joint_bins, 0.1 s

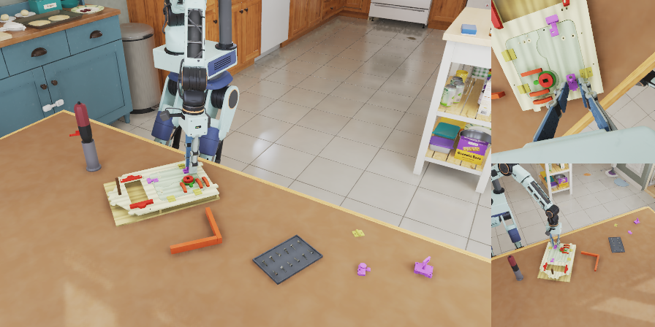R joints -51 56 -13 79 7 44 73, 486 386 45, 9 -5 -99, -55 -84 0, 27. Torso joints 354. Base. Camera 1348 1127 773, -71 -45 -54, -53 85 0

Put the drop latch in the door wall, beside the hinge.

128 127 128 129 128 129 128 64 128 128 128 128
